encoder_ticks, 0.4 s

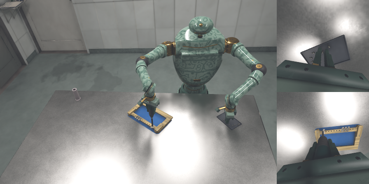R joints 115 41 -102 60 -117 111 13, 637 -364 197, 1 -1 -100, -51 -86 0, 35. L joints 98 28 -106 81 -116 85 116, 574 164 15, 0 1 -100, -100 6 0, 11. Torso joints 229. Base. Camera 1646 -253 1282, -74 -13 -66, -8 99 -11
3358,2512,889,2726,719,3312,2193,35,3167,2367,842,2968,730,3011,3363,11,229,0,0,2048

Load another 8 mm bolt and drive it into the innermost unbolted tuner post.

3360,2511,888,2725,719,3314,2192,25,3165,2366,841,2967,730,3010,3364,3,229,0,0,2048
